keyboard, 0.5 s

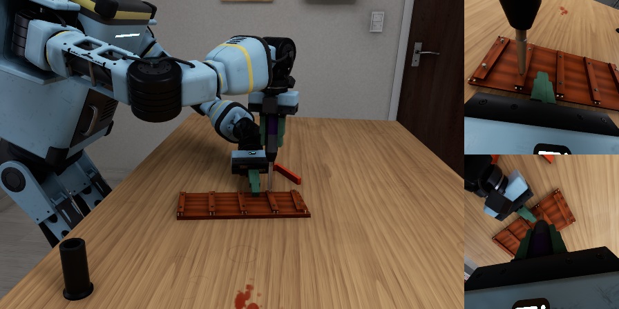R 100 274 911, 1 100 1, 95 0 -32, 30. L 64 408 912, 6 50 -86, -100 1 -7, 0. Base. Camera 431, 0 32 95, 100 -1 0

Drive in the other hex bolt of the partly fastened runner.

R> f12 w1 x30
